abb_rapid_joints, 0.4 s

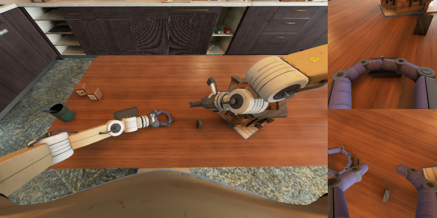R joints 109 33 -116 135 -57 -42 -108, 419 -159 181, 61 24 -75, 38 -92 1, 48, tips 0 -33 146, 0 32 146. L joints 36 23 -75 79 -7 4 129, 427 -38 26, 38 -86 -33, -91 -41 0, 0, tips 0 6 129, 0 -6 130. Torso joints 484. Base. Head 0 55. Camera 94 0 582, 57 0 -82, 0 -100 0
T_ROB_R: MoveAbsJ [108.5,32.8,-116.0,135.2,-57.0,-41.5,-108.2], vmax, fine, tool0;
T_ROB_R: g_MoveTo 48.1;
T_ROB_R: Set_thumb [0.0,-32.7,145.5];
T_ROB_R: Set_index [0.0,32.0,146.4];
T_ROB_L: MoveAbsJ [36.1,22.7,-75.1,79.0,-7.1,4.4,128.5], vmax, fine, tool0;
T_ROB_L: g_MoveTo 0.0;
T_ROB_L: Set_thumb [0.0,6.2,129.3];
T_ROB_L: Set_index [0.0,-5.7,129.9];
Set_torso [483.9];
Set_base [0.0,0.0,0.0];
Set_head [0.0,55.1];

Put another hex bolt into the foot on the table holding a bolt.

T_ROB_R: g_MoveTo 48.5;
T_ROB_R: Set_thumb [0.0,-33.1,145.5];
T_ROB_R: Set_index [0.0,32.1,146.4];
T_ROB_L: MoveAbsJ [32.0,20.5,-73.9,70.9,-1.3,18.0,124.6], vmax, fine, tool0;
T_ROB_L: g_MoveTo 0.5;
T_ROB_L: Set_thumb [0.0,10.1,129.3];
T_ROB_L: Set_index [0.0,-8.7,129.0];
Set_base [0.0,0.1,0.0];
Set_head [0.1,55.1];
